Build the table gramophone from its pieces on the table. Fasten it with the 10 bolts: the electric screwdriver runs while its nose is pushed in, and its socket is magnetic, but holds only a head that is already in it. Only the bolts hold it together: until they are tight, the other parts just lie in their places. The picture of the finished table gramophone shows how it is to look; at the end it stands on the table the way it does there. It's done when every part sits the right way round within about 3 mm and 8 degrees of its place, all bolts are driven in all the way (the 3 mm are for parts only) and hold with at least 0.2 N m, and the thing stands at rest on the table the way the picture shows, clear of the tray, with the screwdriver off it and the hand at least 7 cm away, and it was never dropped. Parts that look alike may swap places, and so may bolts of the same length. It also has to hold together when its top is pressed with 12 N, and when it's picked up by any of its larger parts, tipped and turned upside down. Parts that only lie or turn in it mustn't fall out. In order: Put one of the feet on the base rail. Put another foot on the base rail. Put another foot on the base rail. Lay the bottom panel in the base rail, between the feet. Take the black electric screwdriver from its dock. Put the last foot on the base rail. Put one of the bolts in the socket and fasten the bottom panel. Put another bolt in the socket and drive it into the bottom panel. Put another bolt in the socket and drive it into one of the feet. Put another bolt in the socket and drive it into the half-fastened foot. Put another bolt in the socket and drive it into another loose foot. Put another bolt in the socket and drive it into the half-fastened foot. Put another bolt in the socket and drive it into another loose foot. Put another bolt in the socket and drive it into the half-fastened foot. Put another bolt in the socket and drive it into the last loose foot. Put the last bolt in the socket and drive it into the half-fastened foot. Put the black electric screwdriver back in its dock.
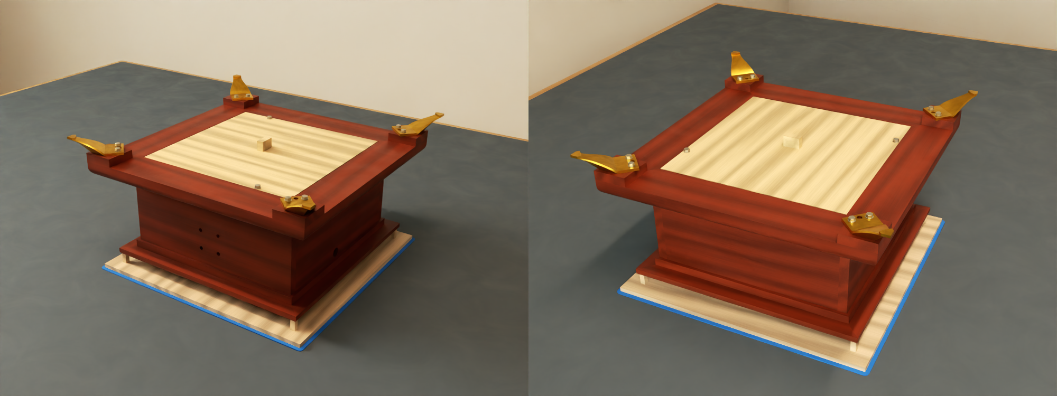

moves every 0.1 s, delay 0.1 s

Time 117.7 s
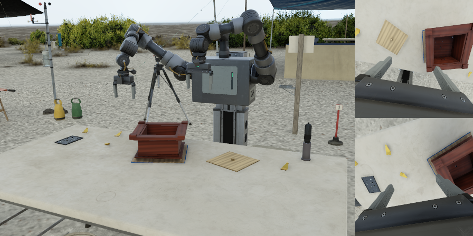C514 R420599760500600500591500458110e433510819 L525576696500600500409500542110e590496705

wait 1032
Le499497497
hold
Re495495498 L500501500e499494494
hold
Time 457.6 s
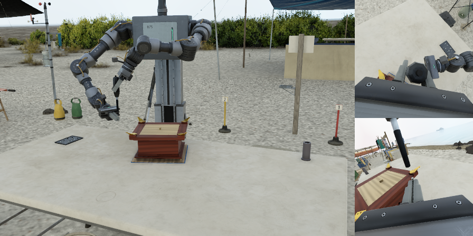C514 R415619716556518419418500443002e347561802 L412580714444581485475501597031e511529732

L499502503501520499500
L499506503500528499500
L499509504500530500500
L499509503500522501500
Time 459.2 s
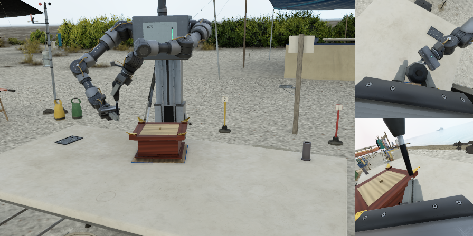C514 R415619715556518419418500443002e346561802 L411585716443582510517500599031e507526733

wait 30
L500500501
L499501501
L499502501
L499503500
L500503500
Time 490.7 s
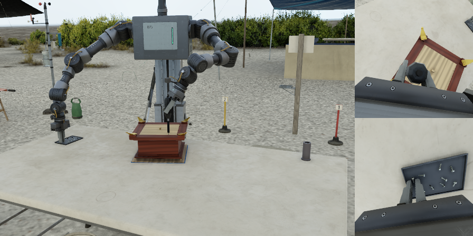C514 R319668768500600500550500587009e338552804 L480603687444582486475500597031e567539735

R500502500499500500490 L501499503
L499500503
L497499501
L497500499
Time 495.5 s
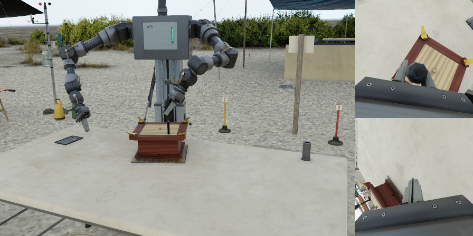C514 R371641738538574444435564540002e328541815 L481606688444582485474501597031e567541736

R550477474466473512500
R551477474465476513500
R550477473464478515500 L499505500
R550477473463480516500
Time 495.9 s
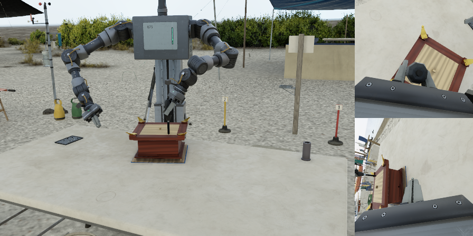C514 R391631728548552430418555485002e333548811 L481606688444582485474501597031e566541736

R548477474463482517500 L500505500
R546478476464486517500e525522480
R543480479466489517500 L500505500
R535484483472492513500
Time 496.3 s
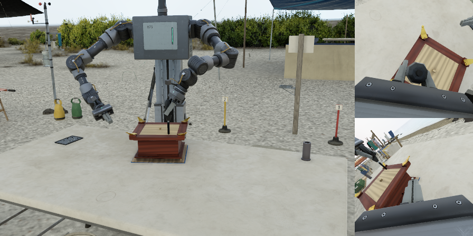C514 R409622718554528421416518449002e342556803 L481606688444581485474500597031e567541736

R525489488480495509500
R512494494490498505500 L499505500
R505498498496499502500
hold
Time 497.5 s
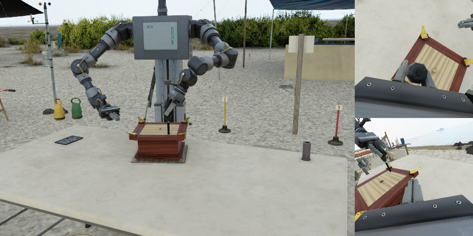C514 R416619715556518419418500443002e347560801 L481607688444582485474500597031e566541736

L500505500
hold
hold
L499505500
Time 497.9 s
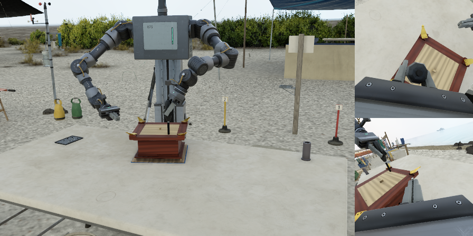C514 R416619715556518419418500443002e347560801 L481607688444581485475500597031e566541736

hold
L499505500
hold
L499505500
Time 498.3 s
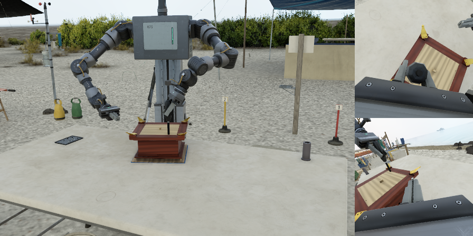C514 R416619715556518419418500443002e347560801 L481607688444582485474500597031e566541736

hold
hold
hold
hold
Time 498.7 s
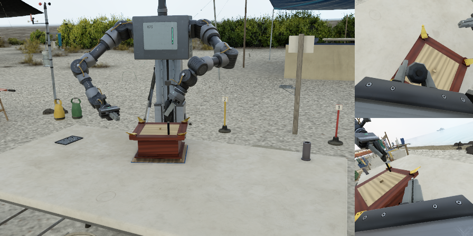C514 R416619715556518419418500443002e347560801 L481607688444582485474500597031e566542736

hold
hold
hold
hold
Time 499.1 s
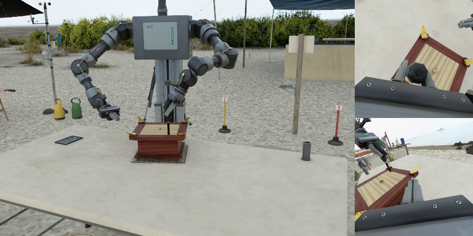C514 R416619715556518419418500443002e347560801 L481607688444582485474500597031e566542736

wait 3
L499503500
L499500500
L499497500
L500495500
L500493500
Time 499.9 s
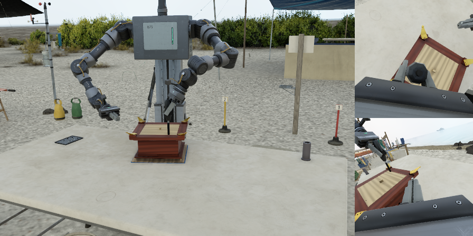C514 R416619715556518419418500443002e347560801 L481606688444582485475500597031e567541736

L499490500
L499489500
L500494502
hold
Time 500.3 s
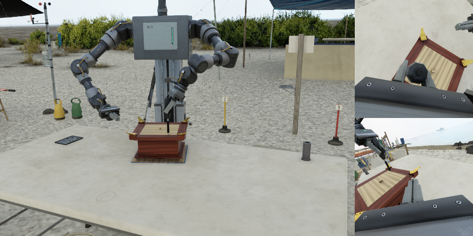C514 R416619715556518419418500443002e347560801 L480603688444581485475501597031e567540736

hold
hold
hold
hold
hold
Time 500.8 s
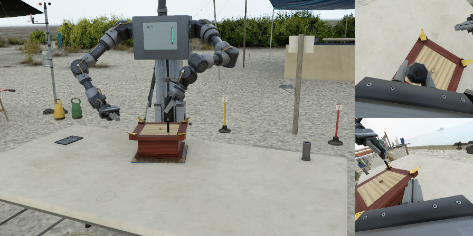C514 R416619715556518419418500443002e347560801 L480603688444581485475500597031e567540736

hold
R500500500
hold
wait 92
L500494500
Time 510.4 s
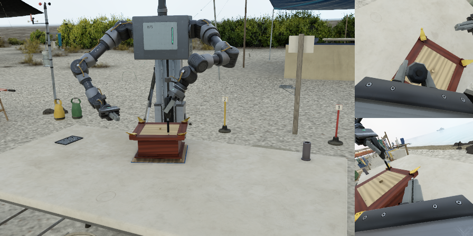C514 R416619715556518419418500443002e347560801 L480603688444581485475500597031e567540736

L500488501
L496478502500499500500
L491472504
L480470508500499500500
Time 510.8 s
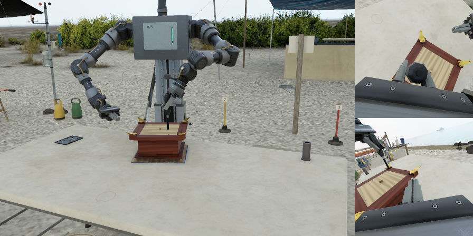C514 R416619715556518419418500443002e347560801 L479596688444581484474500596031e567537735

L470475513
L458482516500499500500
L451489518e466497490
L447494519500499500500
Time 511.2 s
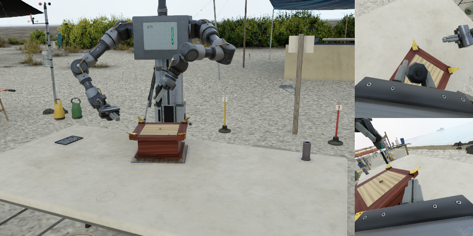C514 R416619715556518419418500443002e347560801 L464589694444581484472500596031e558535731

L447494520500499500500
L448492520500498500500
L449491520
L448490519500499500500
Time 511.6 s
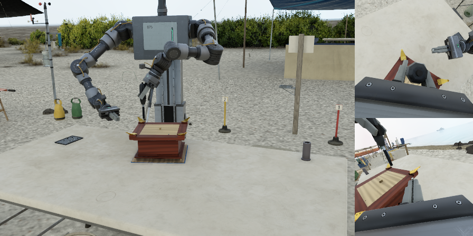C514 R416619715556518419418500443002e347560801 L443586702444581483471500596031e540535729

L449490518500499500500
L450490518500499500500
L452492518500498500500e454491504
L457494516
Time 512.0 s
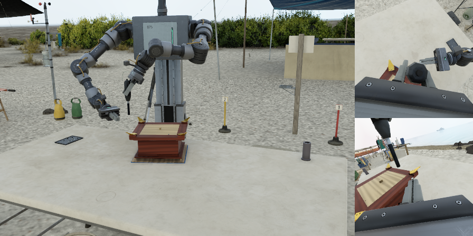C514 R416619715556518419418500443002e347560801 L423583710445582482469500595031e521532730

L465496512
L476500509
L485503505
L494505503
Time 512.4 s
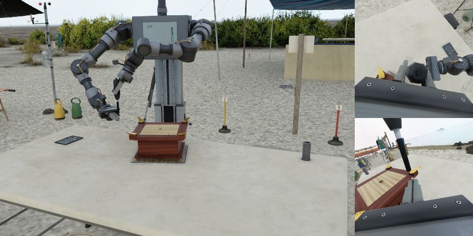C514 R416619715556518419418500443002e347560801 L412583713445582482468500595031e511531733

L499505502
hold
hold
L500499500
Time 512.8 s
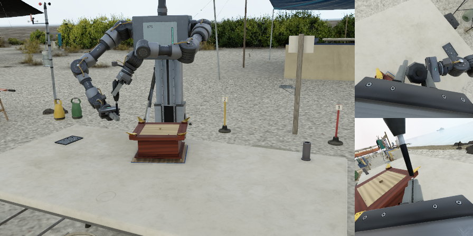C514 R416619715556518419418500443002e347560801 L411585714445581482468500595031e510532733

hold
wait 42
L501499501500499500500
L501501501
L501504501499498500500
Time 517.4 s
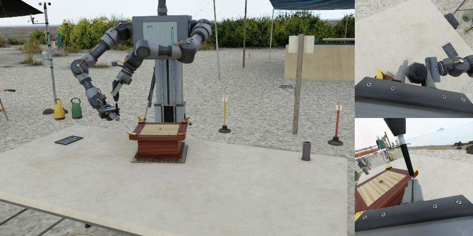C514 R416619715556518419418500443002e347560801 L411585714445581481468500595031e510533733

L501505501
L501504501
L501502501
L501502500
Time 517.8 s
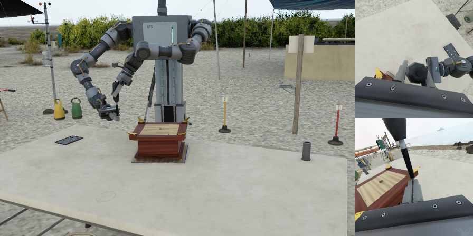C514 R416619715556518419418500443002e347560801 L411587714445581480466501594031e511534734

hold
L500501500
L501500499500497500500
L502500499500494500500
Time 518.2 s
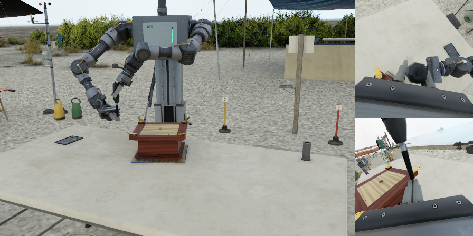C514 R416619715556518419418500443002e347560801 L411588714446581480466501594031e510534734

L502499500500492500500
L501499501499494500500
L499499502499500500500
L498500501500507500500
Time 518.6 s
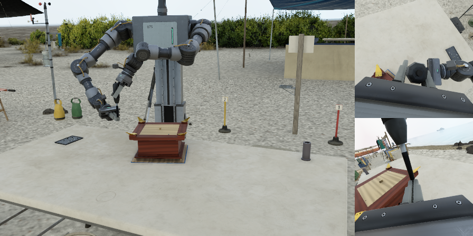C514 R416619715556518419418500443002e347560801 L412588714447581475458501591031e510535734

L499500501500514500500
L500500501500516500500
hold
L502499501500501500500
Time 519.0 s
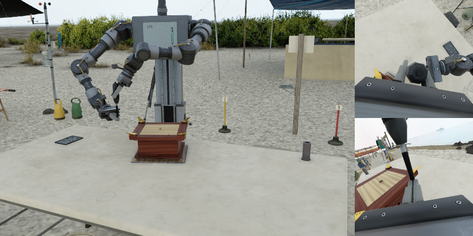C514 R416620715556518419418500443002e347560801 L411588714444582485475500597031e511534734

L501499500499493500500
L501500500499489500500
L501500499500492500500
hold
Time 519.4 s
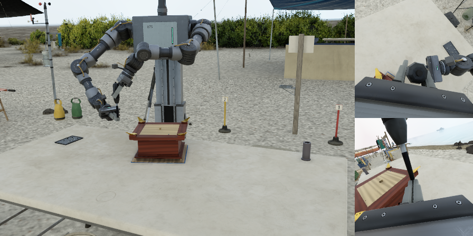C514 R416619715556518419418500443002e347560801 L412588714446581480466501594031e511535734

hold
hold
hold
hold
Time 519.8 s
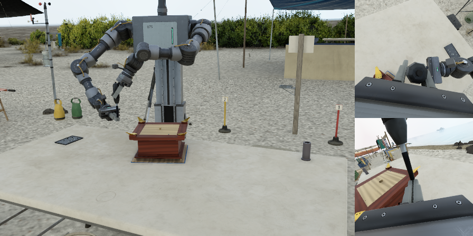C514 R416620715556518419418500443002e347560801 L412588714446581480465500594031e511535734

hold
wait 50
R500499501500500500515
R500499501500500500510
hold
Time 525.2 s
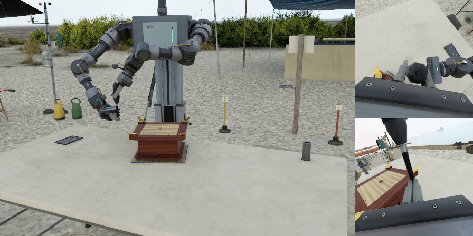C514 R416619715556518419418500443008e347560801 L412588714446581480465500594031e511535734

hold
hold
L500498501
R500500501
R497501504 L503496502
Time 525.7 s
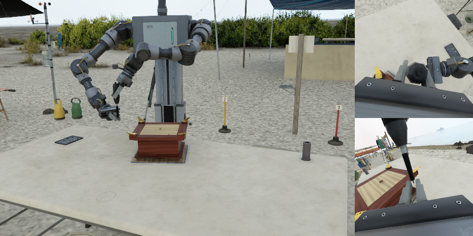C514 R416619715556518419418500443012e347560801 L412588714446581479465501594031e511535734

R492503509502501498500 L508495504500501500500
R486507514508502494500 L518496510500503500500e519500494
R481509517514504490500 L528499515500505500500
R475511517522507484500 L539503521500507500500
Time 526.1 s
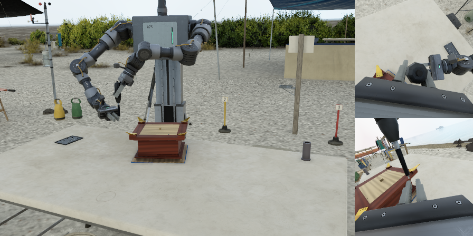C514 R412621719556521420417508445012e343559805 L416587716445581481467501595031e517536732

R472512517529509479503 L546508524500508500500
R470513517532512476500 L549512526501508500500
R470513517533514476496 L549513526501508500500
R469514517533516476500e484483513 L547513526500509500500
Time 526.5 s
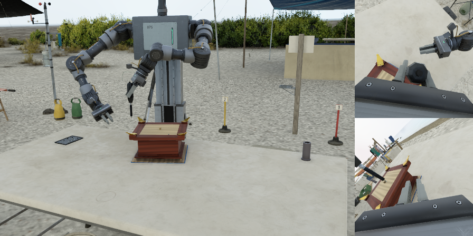C514 R401626726553535423420550468015e336554812 L434591725444581486477501597031e536542732

R468513517532517477500 L545512526500509500500
R469513517532519478500 L541511524500507500500
R469512517532521479500 L535511520501506500500e537506509
R469512517531523479500 L525510515500505500500
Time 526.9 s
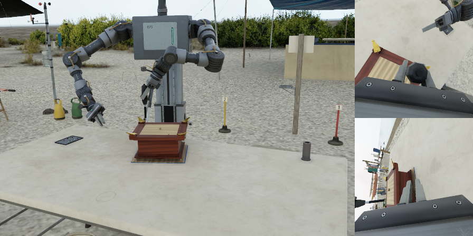C514 R388632733549551429439578514009e331548817 L451595734442581492487501599031e553546735

R469513517530524480500 L516510510
R469513517530526481500 L508510505
R469513517529527482500 L504510502
R469513517528528483500 L501509501
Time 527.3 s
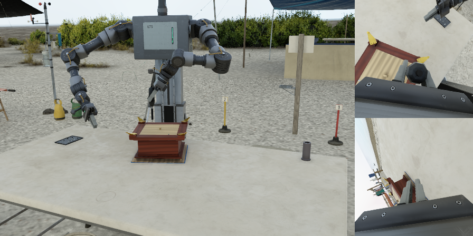C514 R376637740543566438475575562009e328543821 L457600738442581494491501600031e558549738

R468513517528529484500 L500506501
R469512517527531485500
R468512517526532487500e496493501
R468513518525534488500 L500499500
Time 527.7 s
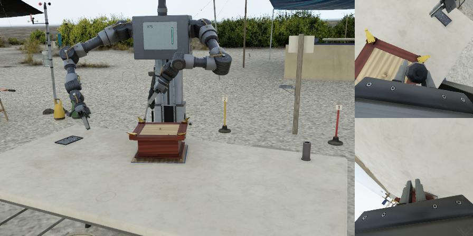C514 R364642747536578449521547586009e326541824 L457602738442581494491501600031e558550738

R468512517524534489500
R468512517523536490500
R468511518522536492500
R468511518521538493500
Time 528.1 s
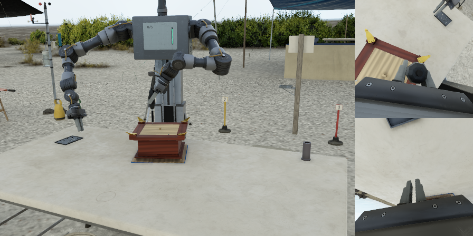C514 R351647754527588461565513575009e325540824 L457602738442581494491501600031e558550738

R469510518520538494500
R470511518520539495500e502501494
R469511518519539497500
R468511517517539499500
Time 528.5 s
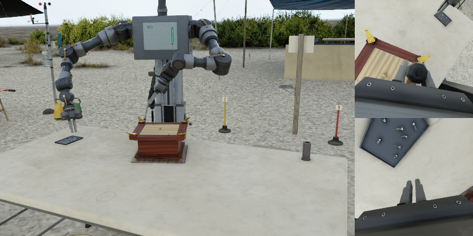C514 R338651761517595475594491532009e326541822 L457602738442581494491501600031e558550738

R467511518516540500500
R467511517515540502500
R469511517514540503500
R473511515511536504500
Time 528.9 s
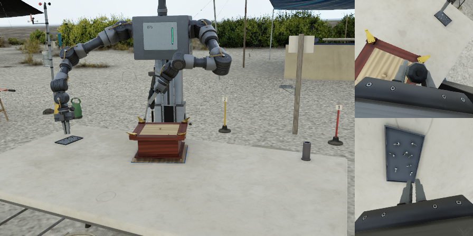C514 R325656768507599489596490475009e328544819 L457602738442581494491501600031e558550738

R477512512509530504500
R484515509506521504500
R492517505504512502500
R497515503502505501500
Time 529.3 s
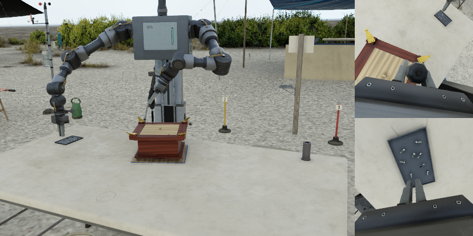C514 R317661773501600499581499441009e332550815 L457602738442581494491501600031e558550738

R499510501
R499504500500500501500
R500501500
hold
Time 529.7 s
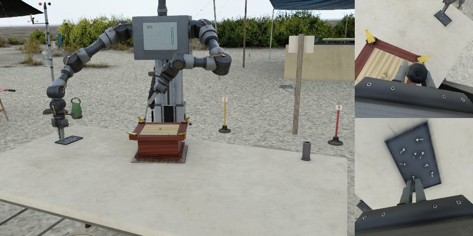C514 R317665773500600500579500439009e334552813 L457602738442581494491501600031e558550738

hold
hold
hold
hold
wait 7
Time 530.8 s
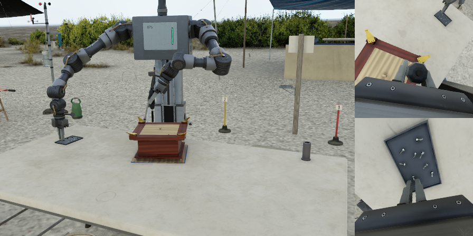C514 R317665773500600500579500439009e334552814 L457602738442581494491501600031e558550738

hold
hold
hold
hold
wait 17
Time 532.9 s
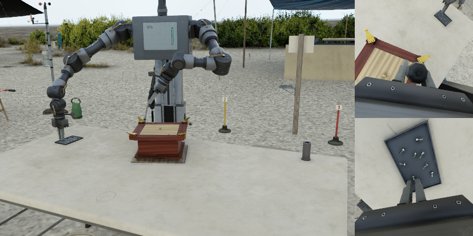C514 R317665773500600500579500439009e334552814 L457602738442581494491501600031e558550738

hold
hold
hold
hold
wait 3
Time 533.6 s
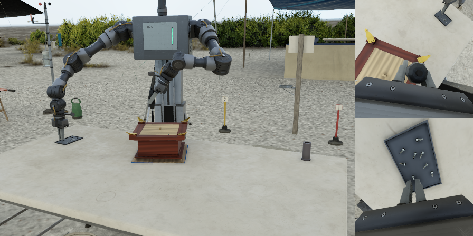C514 R317665773500600500579500439009e334552814 L457602738442581494491501600031e558550738

hold
hold
hold
hold
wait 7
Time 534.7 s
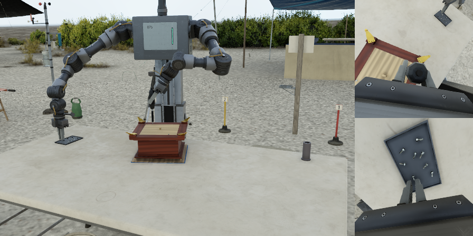C514 R317665773500600500579500439009e334552814 L457602738442581494491501600031e558550738

hold
hold
hold
hold
hold
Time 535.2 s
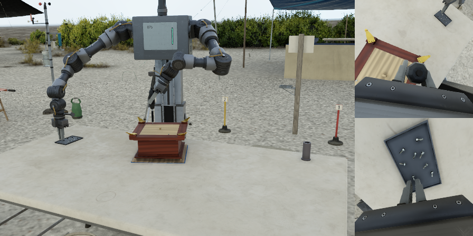C514 R317665773500600500579500439009e334552814 L457602738442581494491501600031e558550738

hold
hold
hold
hold
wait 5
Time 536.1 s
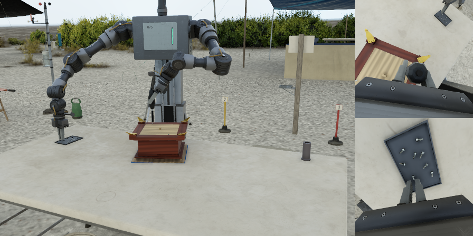C514 R317665773500600500579500439009e334552814 L457602738442581494491501600031e558550738

hold
hold
hold
hold
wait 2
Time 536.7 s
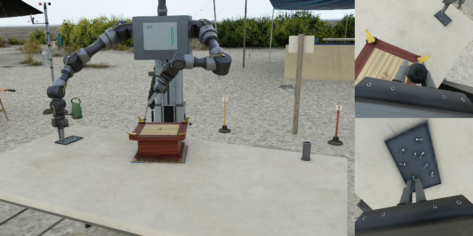C514 R317665773500600500579500439009e334552814 L457602738442581494491501600031e558550738

hold
hold
hold
hold
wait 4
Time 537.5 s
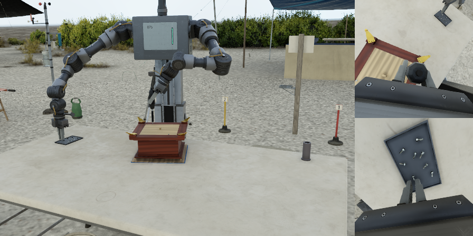C514 R317665773500600500579500439009e334552814 L457602738442581494491501600031e558550738

hold
hold
hold
hold
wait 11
